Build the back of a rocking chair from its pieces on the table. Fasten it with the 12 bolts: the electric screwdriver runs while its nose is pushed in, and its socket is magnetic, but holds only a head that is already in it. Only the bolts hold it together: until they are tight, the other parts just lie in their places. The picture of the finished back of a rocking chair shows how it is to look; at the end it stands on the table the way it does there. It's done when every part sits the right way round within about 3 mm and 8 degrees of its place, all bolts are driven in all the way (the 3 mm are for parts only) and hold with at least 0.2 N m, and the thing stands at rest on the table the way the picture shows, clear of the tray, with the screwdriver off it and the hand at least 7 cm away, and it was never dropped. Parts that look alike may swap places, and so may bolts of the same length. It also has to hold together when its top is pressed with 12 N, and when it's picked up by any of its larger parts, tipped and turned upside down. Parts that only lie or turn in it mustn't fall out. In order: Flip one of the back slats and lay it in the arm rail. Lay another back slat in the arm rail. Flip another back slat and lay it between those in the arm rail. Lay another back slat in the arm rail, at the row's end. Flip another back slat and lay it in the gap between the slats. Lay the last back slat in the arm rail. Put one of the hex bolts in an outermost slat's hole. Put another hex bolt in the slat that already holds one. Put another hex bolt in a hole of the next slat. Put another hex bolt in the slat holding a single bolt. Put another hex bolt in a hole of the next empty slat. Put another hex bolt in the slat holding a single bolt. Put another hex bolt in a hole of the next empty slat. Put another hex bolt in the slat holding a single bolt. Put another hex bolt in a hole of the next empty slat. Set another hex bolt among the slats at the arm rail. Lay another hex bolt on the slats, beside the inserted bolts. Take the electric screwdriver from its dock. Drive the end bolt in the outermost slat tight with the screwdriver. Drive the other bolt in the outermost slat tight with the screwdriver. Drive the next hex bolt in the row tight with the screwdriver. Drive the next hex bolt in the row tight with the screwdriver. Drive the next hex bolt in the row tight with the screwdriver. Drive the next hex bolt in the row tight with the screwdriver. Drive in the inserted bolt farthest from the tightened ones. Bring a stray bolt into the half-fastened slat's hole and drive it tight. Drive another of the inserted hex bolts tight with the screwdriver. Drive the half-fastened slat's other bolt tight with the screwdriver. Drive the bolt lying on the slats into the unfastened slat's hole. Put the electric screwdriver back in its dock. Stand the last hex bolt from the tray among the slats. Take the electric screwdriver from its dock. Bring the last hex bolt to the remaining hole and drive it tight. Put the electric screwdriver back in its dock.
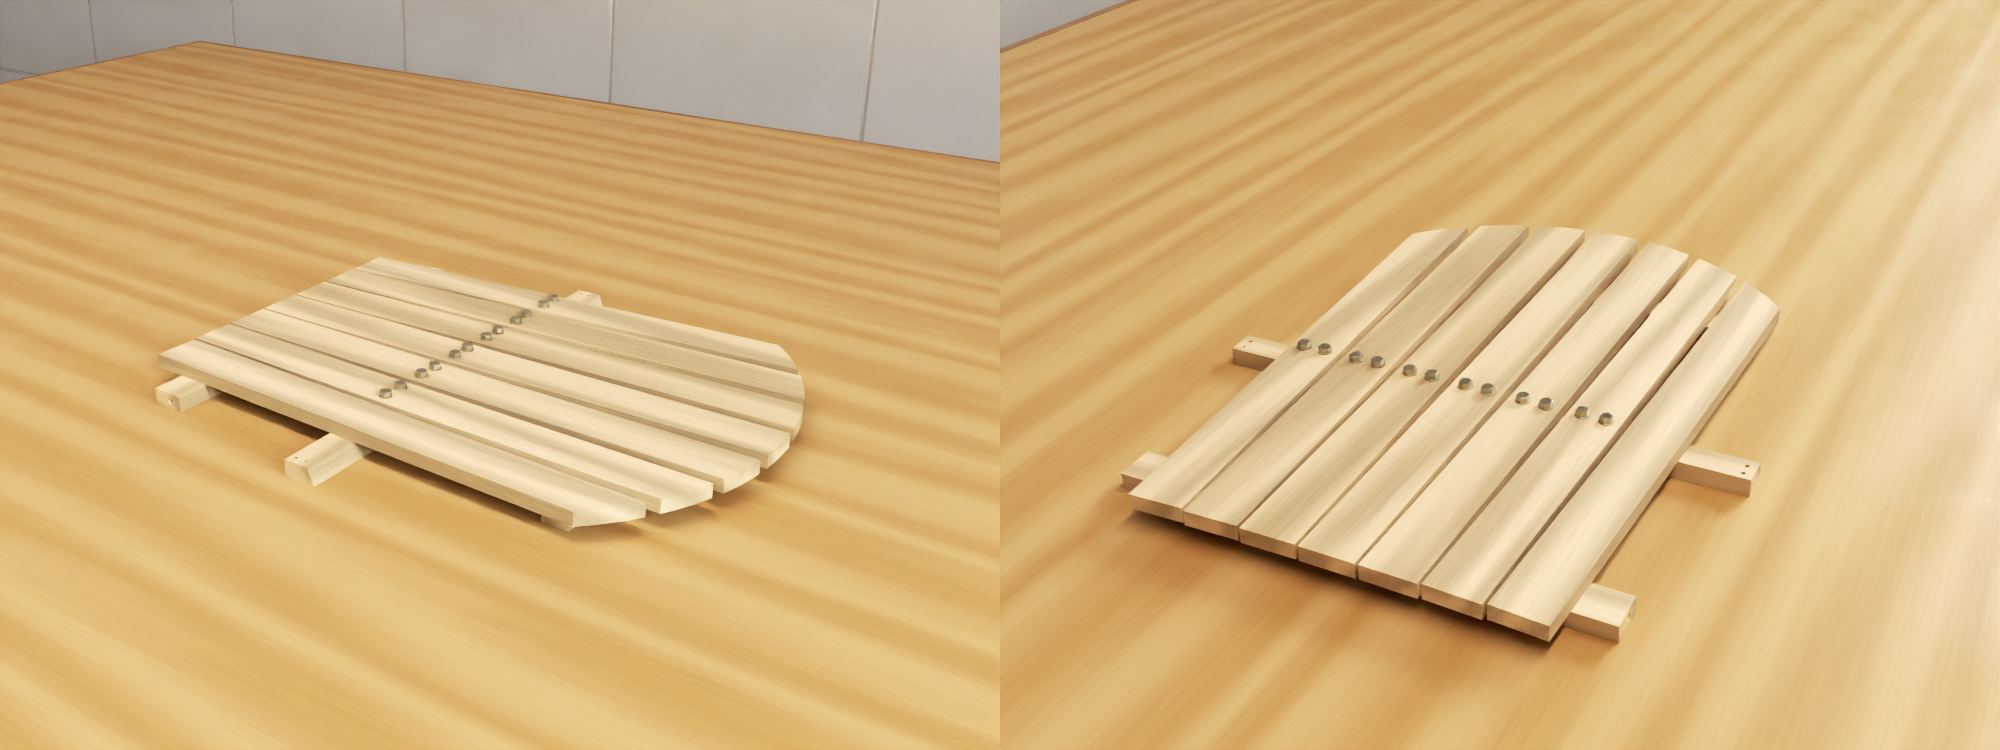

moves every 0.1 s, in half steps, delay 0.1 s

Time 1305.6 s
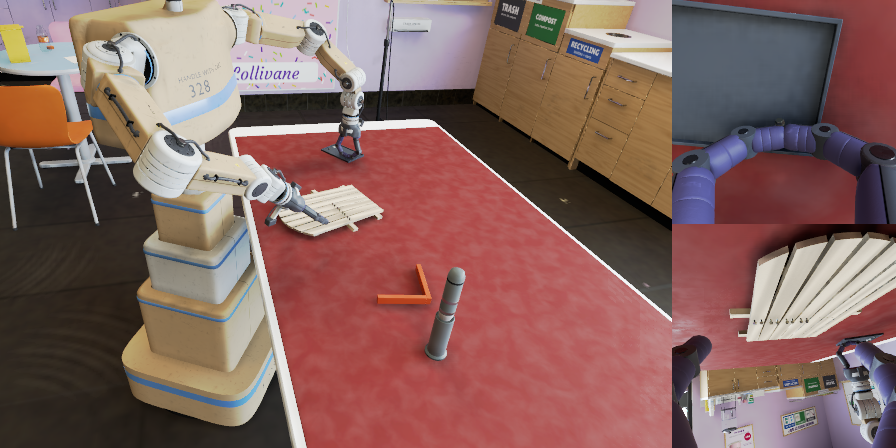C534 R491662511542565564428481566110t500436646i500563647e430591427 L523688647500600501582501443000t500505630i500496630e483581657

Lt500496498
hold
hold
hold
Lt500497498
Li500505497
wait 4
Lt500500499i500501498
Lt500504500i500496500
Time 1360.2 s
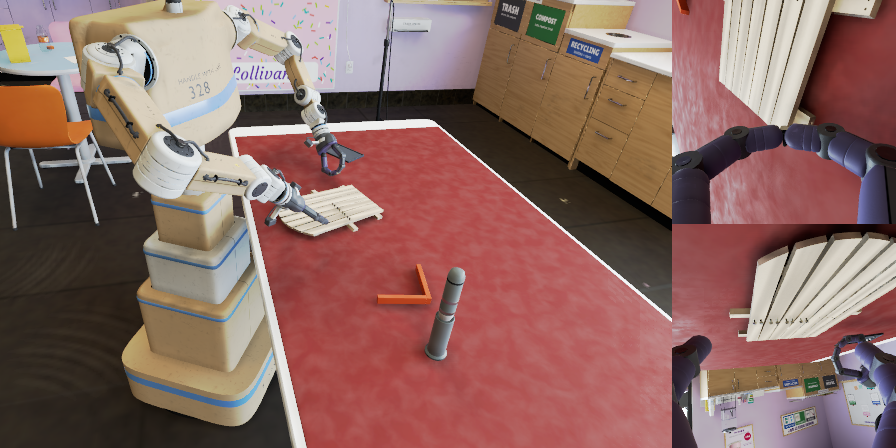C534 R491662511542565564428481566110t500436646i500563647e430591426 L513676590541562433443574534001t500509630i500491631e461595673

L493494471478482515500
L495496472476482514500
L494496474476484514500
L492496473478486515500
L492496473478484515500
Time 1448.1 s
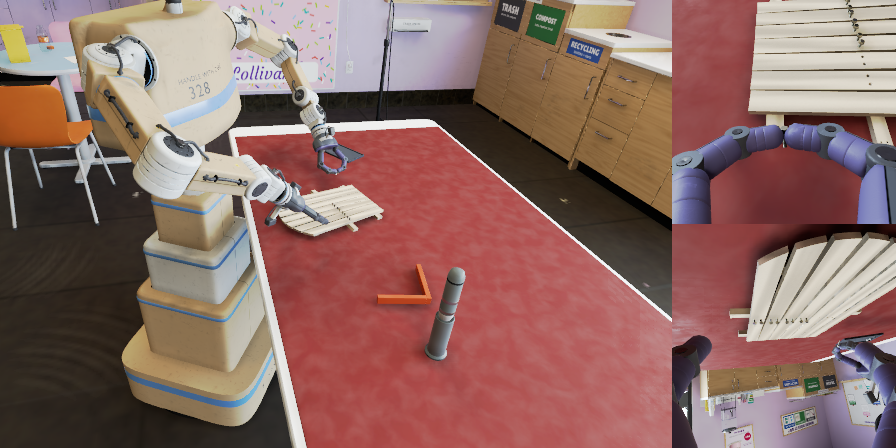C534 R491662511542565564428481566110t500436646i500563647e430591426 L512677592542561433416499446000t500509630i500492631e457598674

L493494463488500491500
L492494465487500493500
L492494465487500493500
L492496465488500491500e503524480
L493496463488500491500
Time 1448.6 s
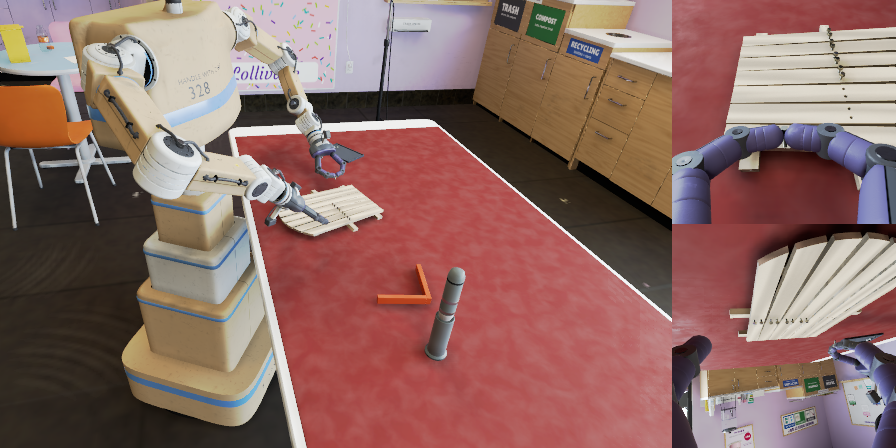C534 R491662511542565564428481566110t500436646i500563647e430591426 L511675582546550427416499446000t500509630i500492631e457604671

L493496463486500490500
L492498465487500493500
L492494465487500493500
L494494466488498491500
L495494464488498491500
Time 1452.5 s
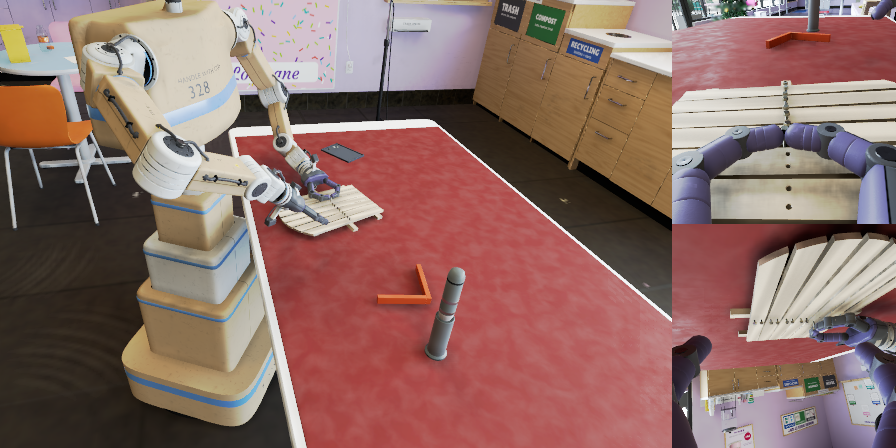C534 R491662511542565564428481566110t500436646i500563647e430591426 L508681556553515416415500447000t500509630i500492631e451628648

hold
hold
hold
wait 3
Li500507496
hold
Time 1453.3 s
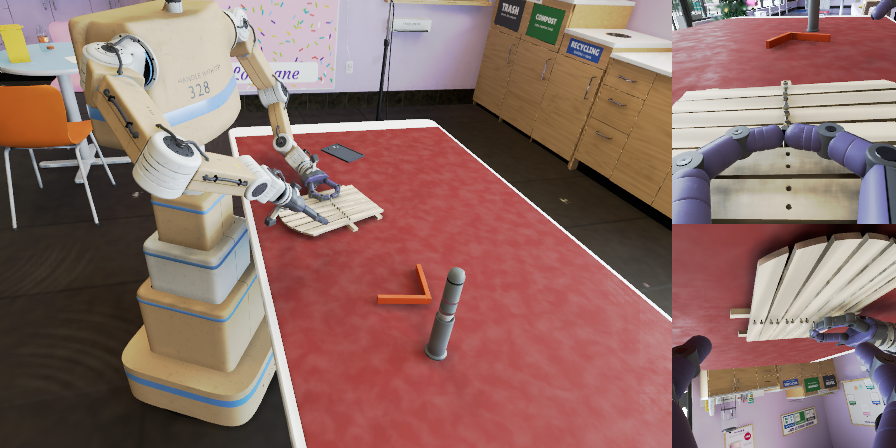C534 R491662511542565564428481566110t500436646i500563647e430591426 L508681556553515416415500447000t500509630i500492631e451628648

hold
hold
Lt500495497
hold
hold
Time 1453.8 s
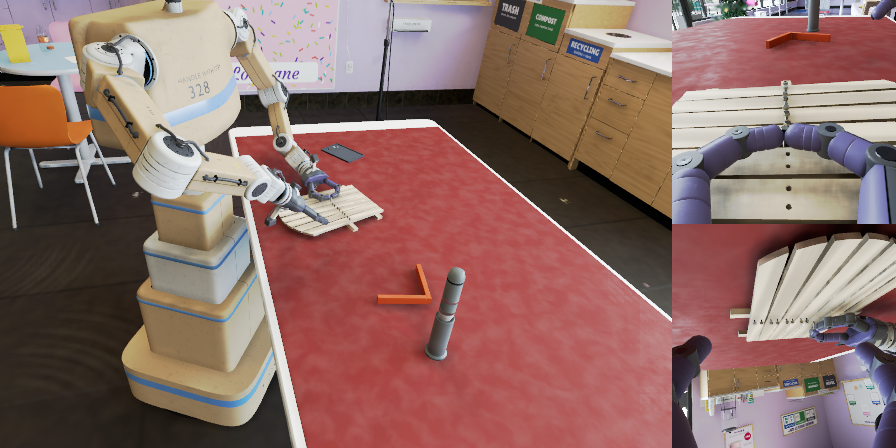C534 R491662511542565564428481566110t500436646i500563647e430591426 L508681556553515416415500447000t500509630i500492631e451628648

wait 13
L498500501
L493504502
L493504502
hold
hold
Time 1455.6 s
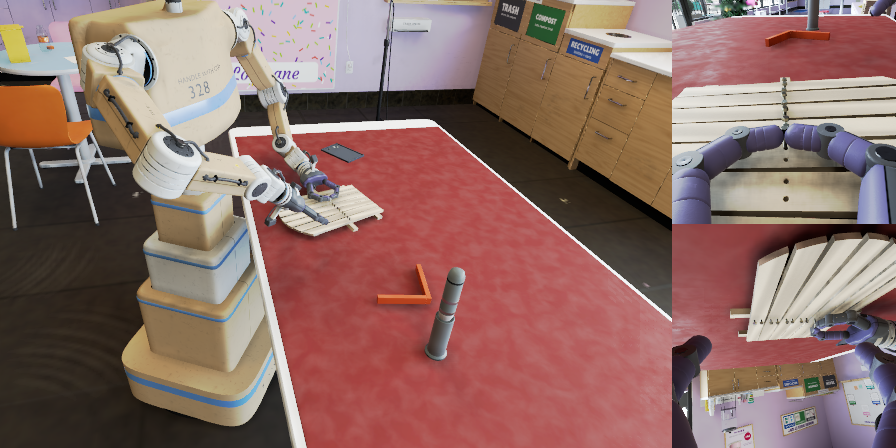C534 R491662511542565564428481566110t500436646i500563647e430591426 L507682556553516416415500447000t500509630i500492631e450629648

hold
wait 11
L498500500
L498502500
L498502500
hold
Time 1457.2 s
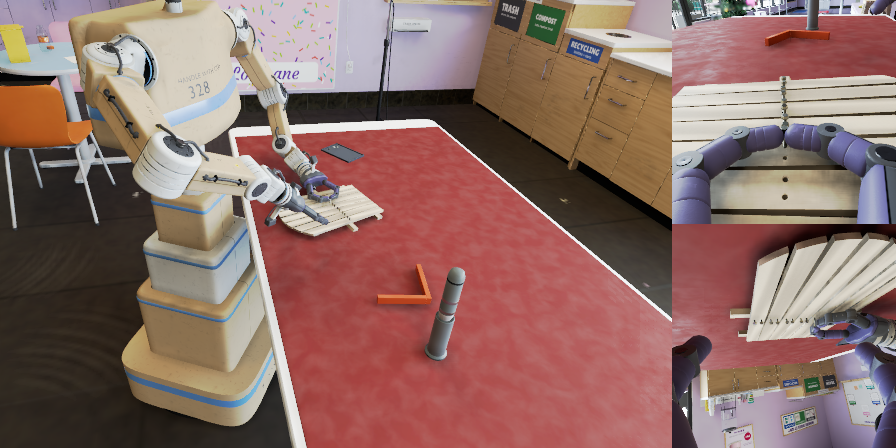C534 R491662511542565564428481566110t500436646i500563647e430591426 L507683556553515416415500447000t500509630i500492631e450629648

hold
hold
hold
hold
hold
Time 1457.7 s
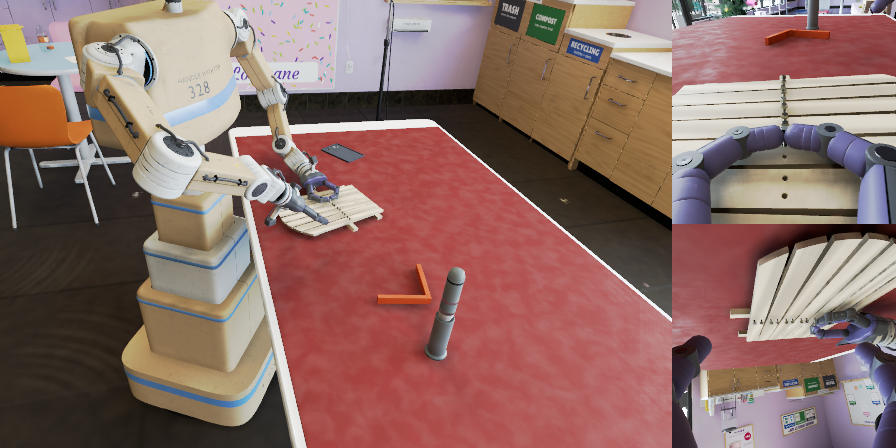C534 R491662511542565564428481566110t500436646i500563647e430591426 L507683556553515416415499447000t500509630i500492631e450629647

Lt500497498i500504498
Lt500499500i500501500
Lt500502500i500498500
Lt500504500i500496500
hold
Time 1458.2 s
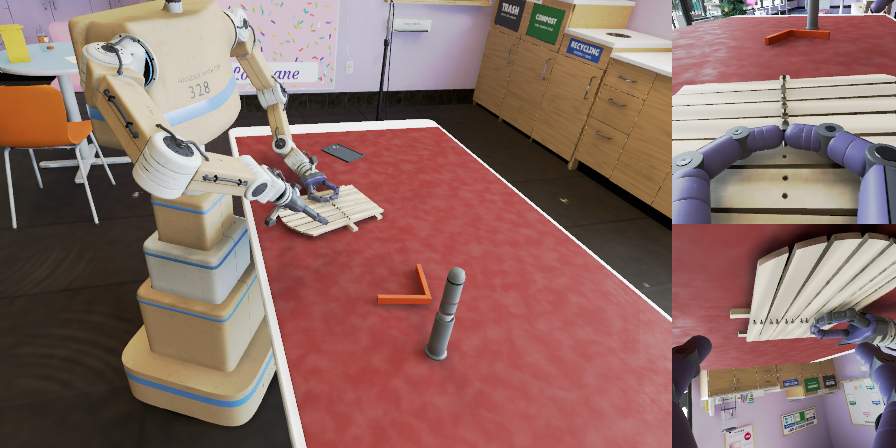C534 R491662511542565564428481566110t500436646i500563647e430591426 L507683556553516416415500447001t500509631i500492631e450629647

hold
hold
hold
Lt500501500i500498500
hold
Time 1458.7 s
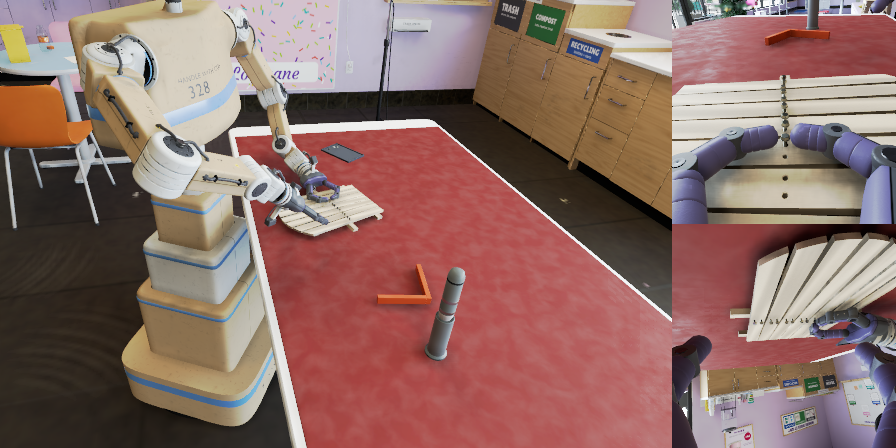C534 R491662511542565564428481566110t500436646i500563647e430591426 L507683556553516416415500447008t500513631i500488631e450629647

hold
hold
Lt500504500i500497500
hold
hold
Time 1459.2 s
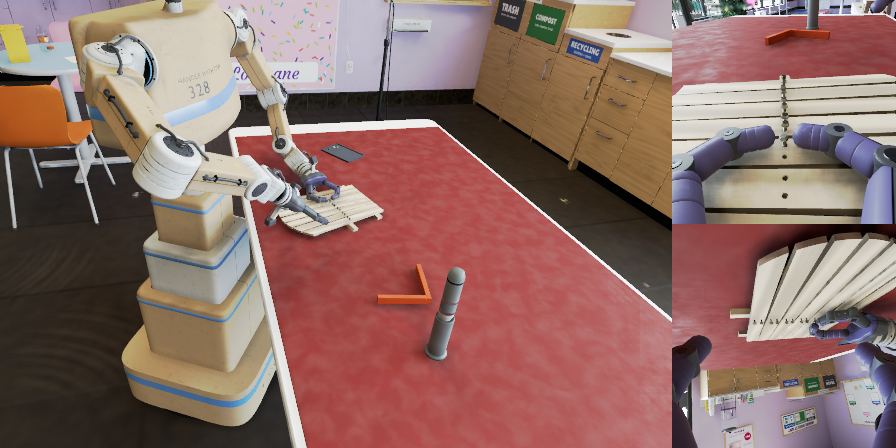C534 R491662511542565564428481566110t500436646i500563647e430591426 L507683556553515416415500447013t500515631i500485631e450629647

hold
L495492505
L490480514
L487474519e504482526
L490482514
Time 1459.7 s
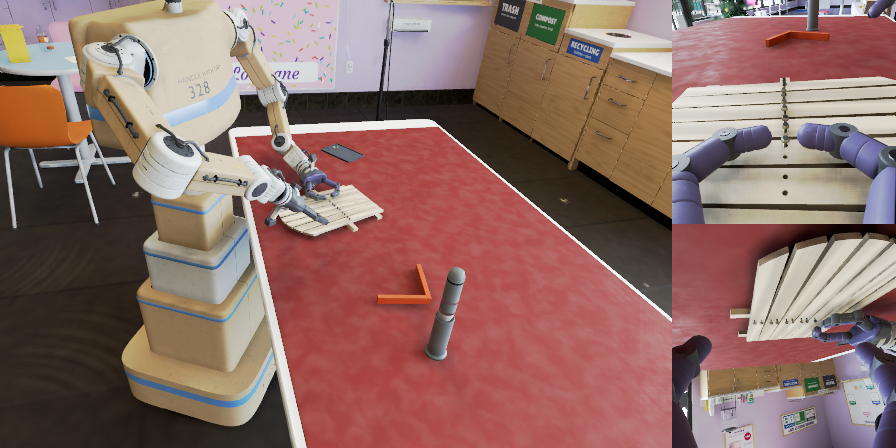C534 R491662511542565564428481566110t500436646i500563647e430591426 L506681557553516416415500447017t500517631i500484631e450628650

hold
hold
hold
hold
hold
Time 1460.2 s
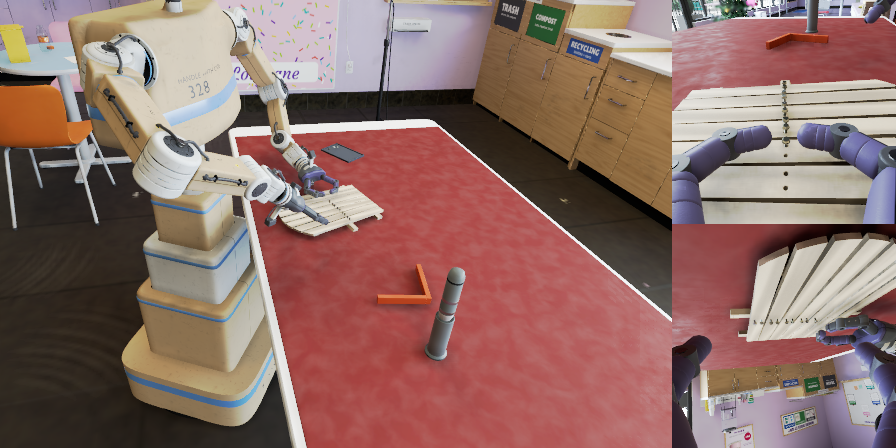C534 R491663511542565564428481566110t500436646i500563647e430591426 L505679559553516416415500447017t500517631i500484631e450626652

hold
L498498500
hold
hold
hold
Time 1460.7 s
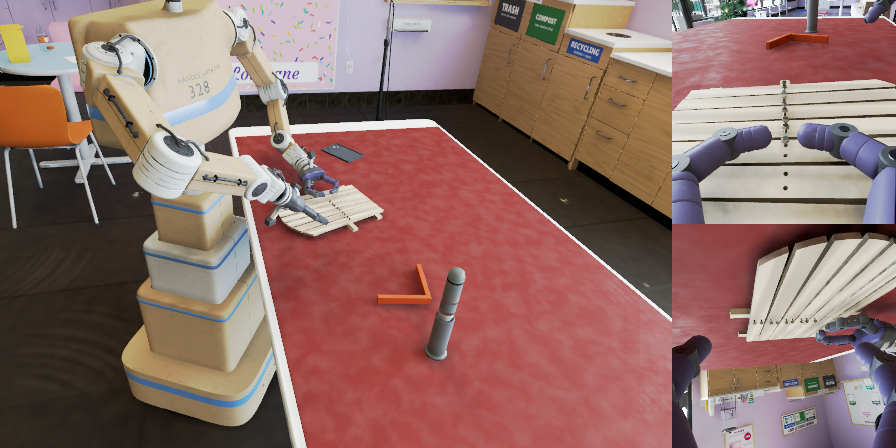C534 R491662511542565564428481566110t500436646i500563647e430591426 L505679559553515416415500447017t500517631i500484631e450626652

hold
hold
hold
hold
hold
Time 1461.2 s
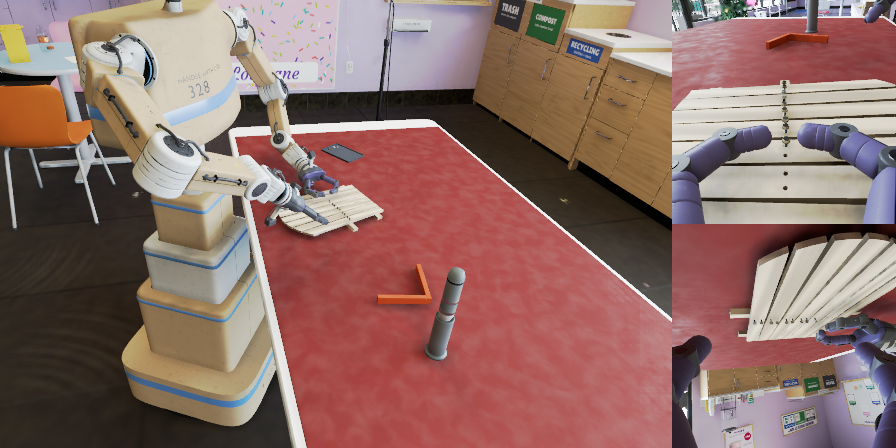C534 R491662511542565564428481566110t500436646i500563647e430591426 L505679559553515416415500447017t500517631i500484631e450626652

hold
hold
hold
hold
hold
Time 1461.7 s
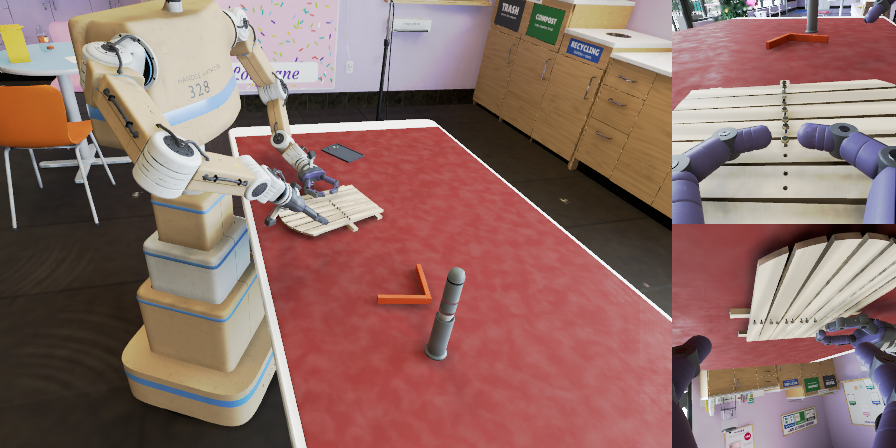C534 R491662511542565564428481566110t500436646i500563647e430591426 L505679559553515416415500447017t500517631i500484631e450626652

hold
hold
hold
hold
hold
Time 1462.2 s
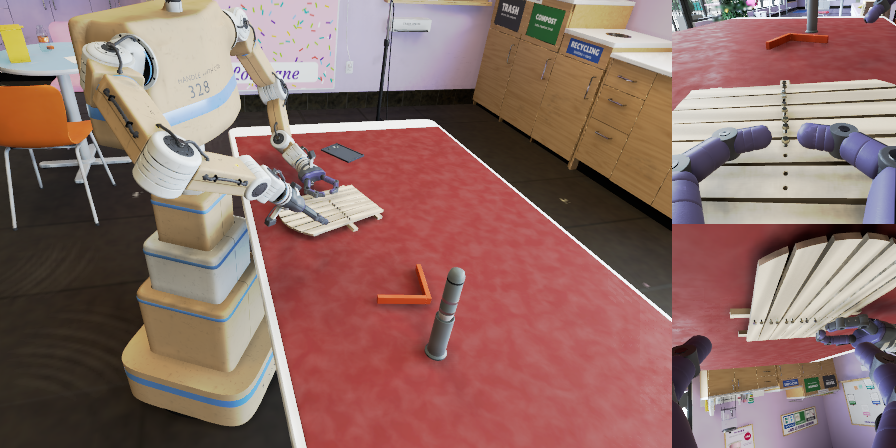C534 R491662511542565564428481566110t500436646i500563647e430591426 L505679559553515416415500447017t500517631i500484631e450626652

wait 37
L498498508502500500500t500499500
L498498522510502501500
L497496543521504499500i500501500
L499496570533506498500
L499496593546512497500t500498499i500502499
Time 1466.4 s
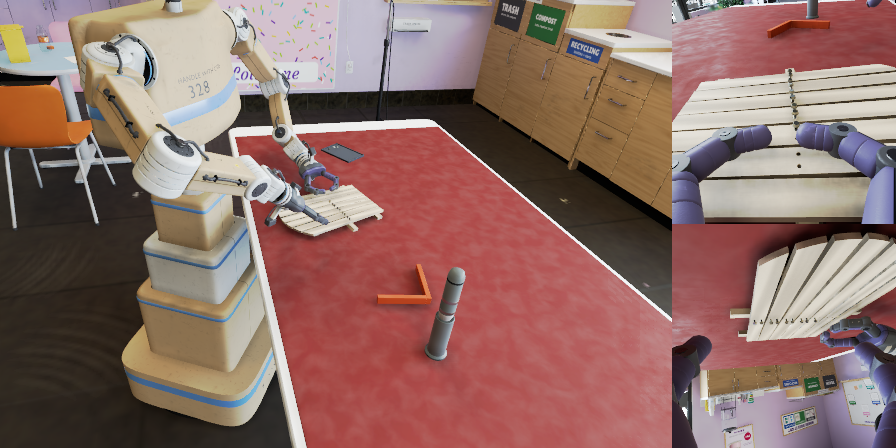C534 R491662511542565564428481566110t500436646i500563647e430591426 L505680564552522417415503448016t500517631i500484631e452623656

L498498607554516497500t500496498i500505498
L497498617558520498500i500506497
L496496621558522500500t500496498i500506497
L498496623557526502500
L502496624559530503500t500497499i500503499
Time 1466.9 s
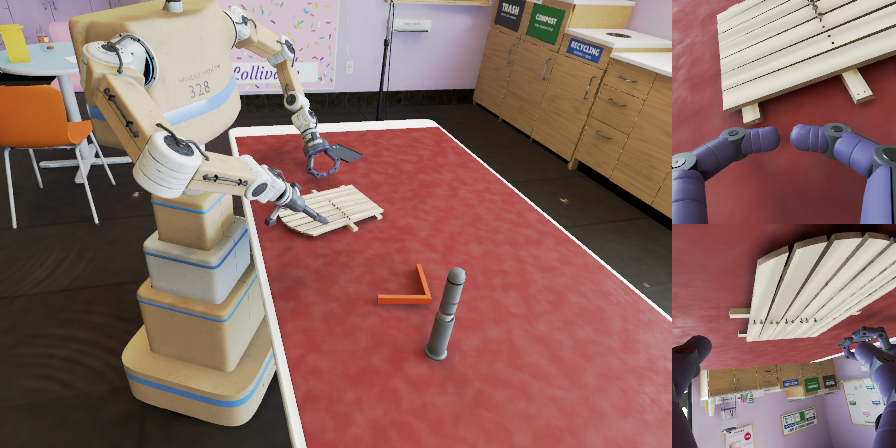C534 R491662511542565564428481566110t500436646i500563647e430591426 L505680596540561432408528471005t500512628i500490628e455599675

L503496625558532507500i500502500
L502496622555532510500t500498500i500502500
L503494620553534511500t500502502i500496503
L501494618552538513500i500496503
L499496617551538517500
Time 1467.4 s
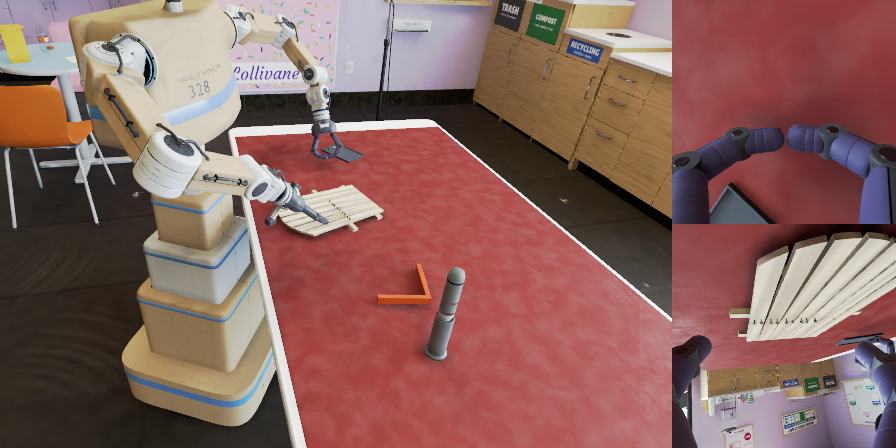C534 R491662511542565564428481566110t500436646i500563647e430591426 L505681629520590462405527514003t500510629i500491629e455583681

L500498614549538519500e541500477
L501498610546538522500
L502496598540534521500
L500498581532528519500
L498498555523520514500
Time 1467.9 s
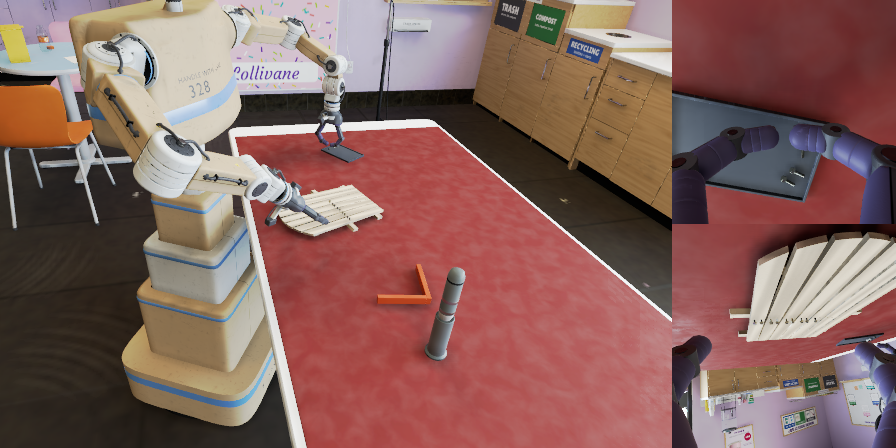C534 R491663511542565564428481566110t500436646i500563647e430591426 L505681659497600496413499550007t500512630i500489630e463582676

L498498532514512510500
L499498512507506504500
hold
L499498498502500500500
hold
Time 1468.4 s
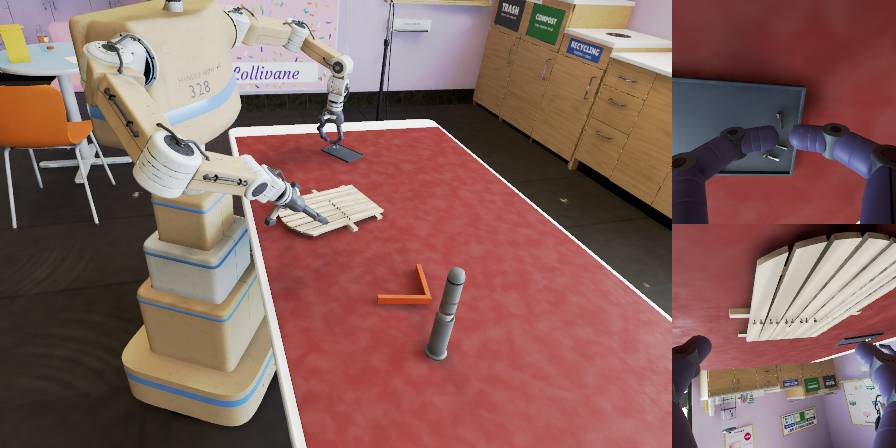C534 R491662511542565564428481566110t500436646i500563647e430591426 L505681666491599505418490556007t500512630i500489630e467583673

hold
hold
hold
L496496499
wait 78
L498506500500494500500
L498520500500488498500
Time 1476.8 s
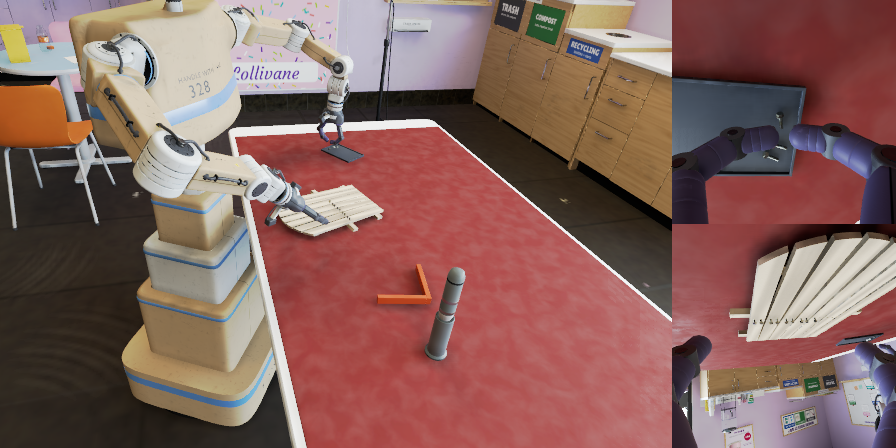C534 R491662511542565564428481566110t500436646i500563647e430591426 L505681666491599506417489556007t500512630i500489630e467584673

L496526499500488498500
L498522501500492500500
L498516501
L498510501
L498504500
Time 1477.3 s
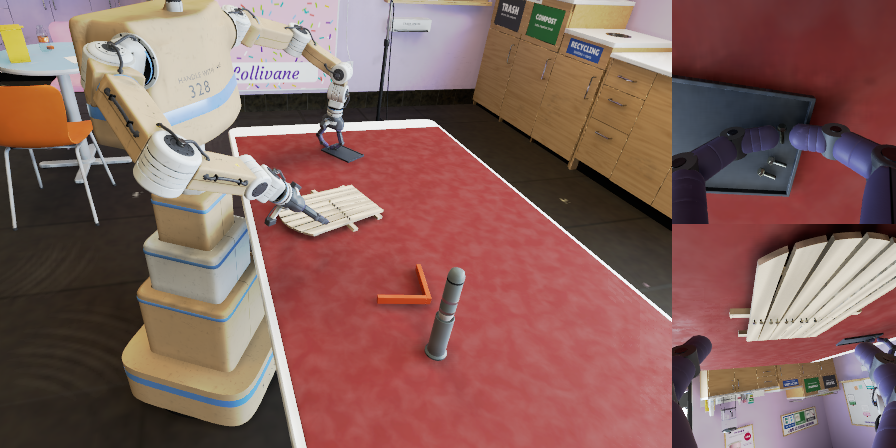C534 R491662511542565564428481566110t500436646i500563647e430591426 L505687666491599505414489549007t500512630i500489630e468587671

hold
hold
hold
L498496500
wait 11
L499498498
hold
hold
hold
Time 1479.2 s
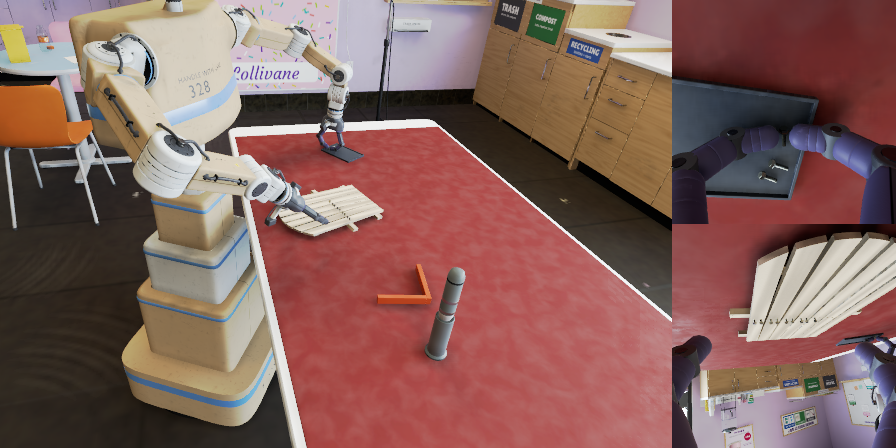C534 R491662511542565564428481566110t500436646i500563647e430591426 L505688666491599505414490549007t500512630i500489630e469587670

hold
hold
hold
hold
hold
hold
hold
hold
hold
hold
hold
hold
hold
L496498499
hold
hold
hold
hold
hold
hold
hold
hold
hold
Lt500500501
hold
hold
hold
Lt500501500
hold
L499496498
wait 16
L497496497
hold
L496496499
hold
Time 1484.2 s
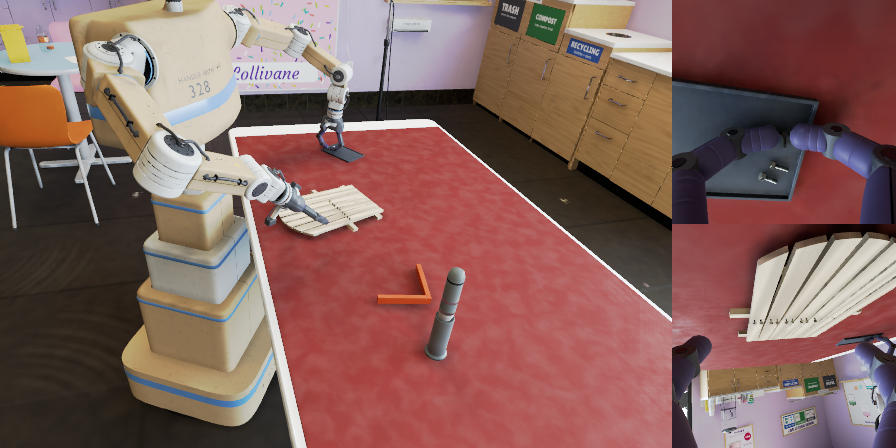C534 R491662511542565564428481566110t500436646i500563647e430591426 L505688666491599505414490549007t500512630i500489630e469587670

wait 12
Lt500495500i500505500
hold
Lt500495500i500505500
Lt500500499i500501499
Lt500499498i500503497
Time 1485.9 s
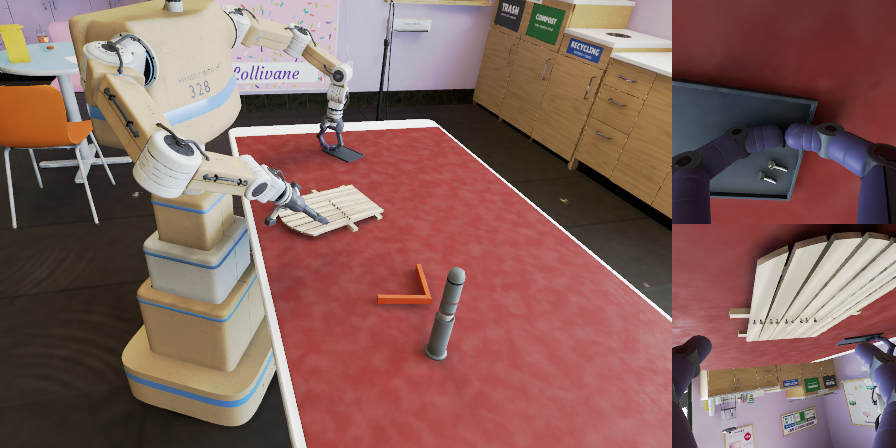C534 R491662511542565564428481566110t500436646i500563647e430591426 L505688666491599505414490549001t500509631i500491631e469587671

hold
Lt500498499i500504498
hold
hold
hold
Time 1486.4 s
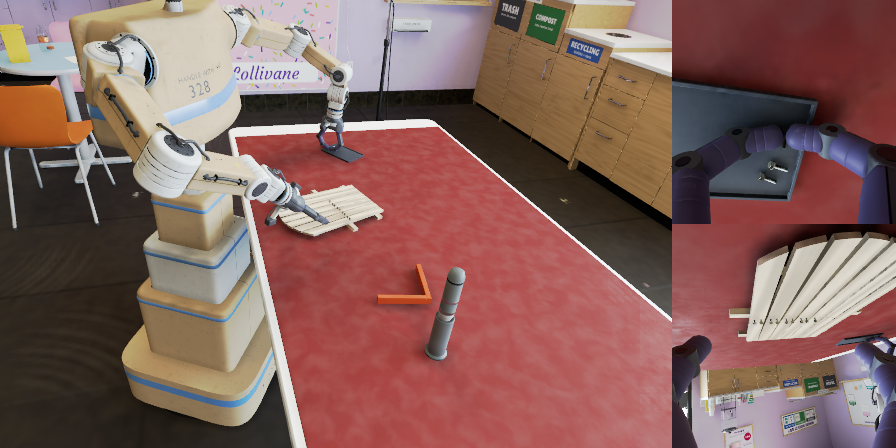C534 R491662511542565564428481566110t500436646i500563647e430591426 L505688666491599505414490549001t500510630i500492630e469587671

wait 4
L496492499t500496498i500506497
L496486499i500507497
L495478495t500495497
L492470490
L493474488i500507496
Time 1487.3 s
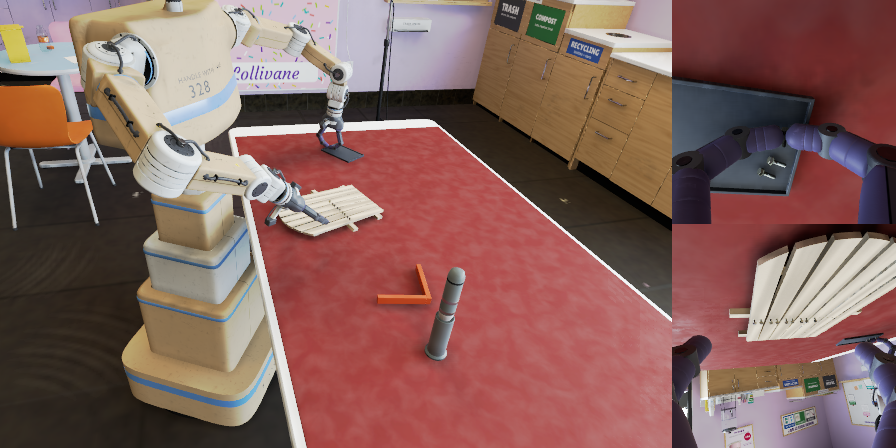C534 R491662511542565564428481566110t500436646i500563647e430591426 L505686666491599505414490549001t500510630i500492631e468586671

L494486492
hold
hold
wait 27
Li500508495
Lt500496498
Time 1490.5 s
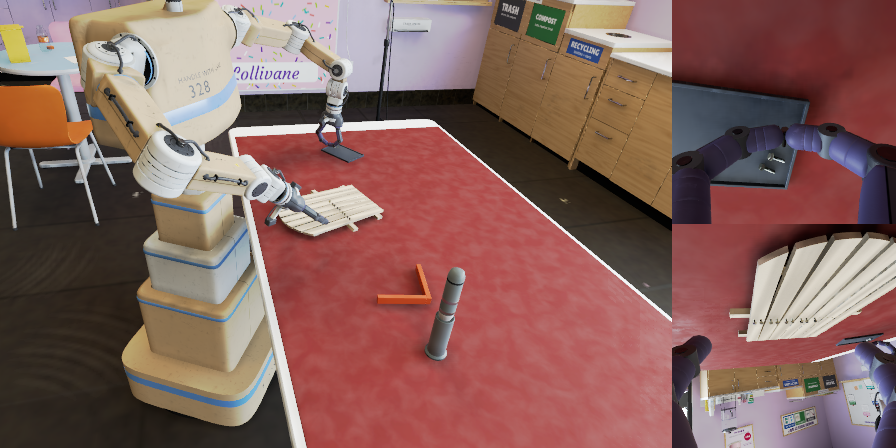C534 R491662511542565564428481566110t500436646i500563647e430591426 L504683664491599505414490549001t500510630i500492631e467585673

hold
hold
hold
Lt500495497
hold
hold
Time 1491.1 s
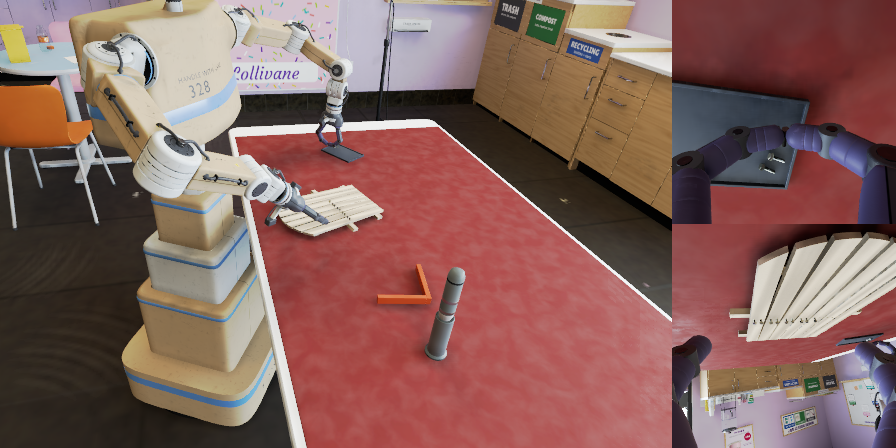C534 R491662511542565564428481566110t500436646i500563647e430591426 L504683664491599505414490549001t500510631i500492631e467585673

L499496498500500498500
L501498496499500496500
L501500494498500493500
L503504495494500490500
L504510493494500490500
